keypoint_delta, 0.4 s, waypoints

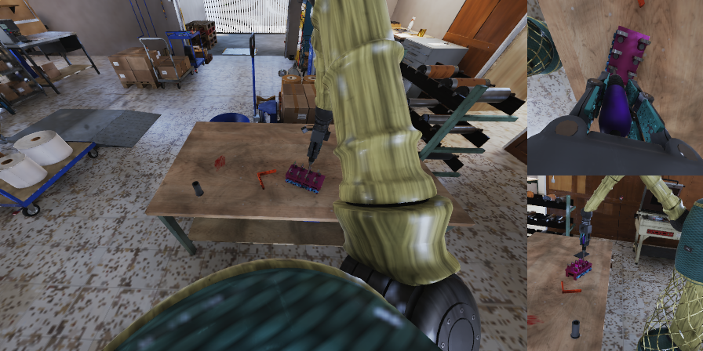R 259 583 709, -1 100 0, 47 1 88, 29. Base. Head -27 47. Camera 1618, 0 73 68, 100 0 0

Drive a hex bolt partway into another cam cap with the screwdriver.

R499504504507501515493500489 B500500500
